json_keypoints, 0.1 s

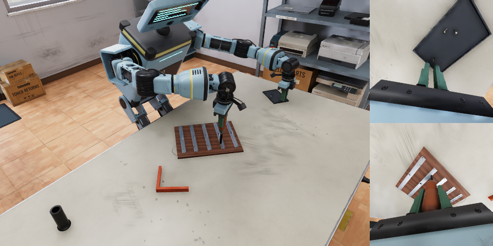R 612 -135 156, -11 9 -99, 24 -96 -11, 30. L 650 425 27, -1 0 -100, 4 100 0, 12. Base. Camera 1162 -928 851, -57 58 -59, 74 67 -5
{"right": {"points": [624.9, -145.0, 275.1, 606.0, -110.3, 159.0, 618.1, -159.0, 153.4]}, "left": {"points": [651.3, 425.3, 147.0, 650.8, 441.2, 27.0, 649.6, 408.9, 27.1]}, "base": [0.0, 0.0, 0.000]}

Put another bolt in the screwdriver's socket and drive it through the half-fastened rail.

{"right": {"points": [612.5, -136.6, 276.1, 602.2, -120.1, 157.3, 607.1, -139.4, 155.9]}, "left": {"points": [651.2, 425.2, 147.2, 650.7, 441.1, 27.2, 649.5, 408.9, 27.2]}}
